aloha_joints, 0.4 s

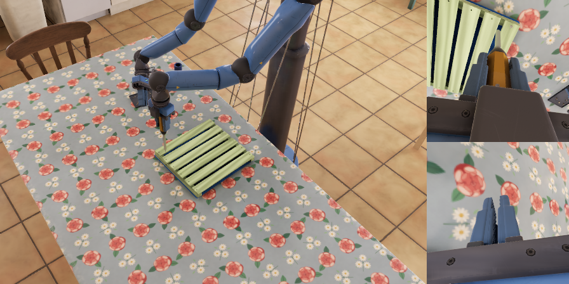R joints 32 17 42 61 -74 5, 509 -265 74, 44 71 -55, 70 11 70, 9. L joints -20 29 70 1 -99 35, 573 34 216, 0 -1 -100, 26 -97 1, 29. Torso joints 826. Base. Camera 1132 1090 1414, -41 -54 -74, -81 59 2
[-0.349, 0.501, 1.216, 0.009, -1.720, 0.615, 0.31, 0.560, 0.297, 0.726, 1.061, -1.293, 0.095, 0.09, 0.826, 0.000, 0.000, 0.000]

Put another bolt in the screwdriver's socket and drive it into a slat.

[-0.308, 0.507, 1.174, 0.006, -1.683, 0.573, 0.00, 0.552, 0.328, 0.828, 0.766, -1.298, -0.190, 0.10, 0.826, 0.000, 0.000, 0.000]
